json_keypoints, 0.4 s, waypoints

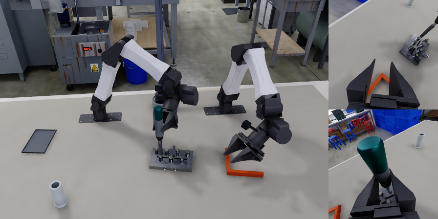R 391 -41 181, 83 -37 -42, -42 -91 -2, 31. L 481 201 109, 29 -71 -64, -93 -37 -2, 40. Camera 1211 -80 847, -81 6 -58, 8 100 -1
{"right": {"points": [291.2, 3.6, 230.7, 401.4, -18.2, 181.3, 379.9, -64.3, 180.2]}, "left": {"points": [446.0, 286.8, 185.5, 453.1, 190.2, 108.5, 509.4, 212.3, 109.7]}}

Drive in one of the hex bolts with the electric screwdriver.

{"right": {"points": [291.9, 3.2, 229.3, 400.0, -23.0, 180.0, 382.8, -60.0, 178.9]}, "left": {"points": [446.1, 286.8, 185.7, 453.1, 190.3, 108.6, 509.4, 212.3, 109.8]}}
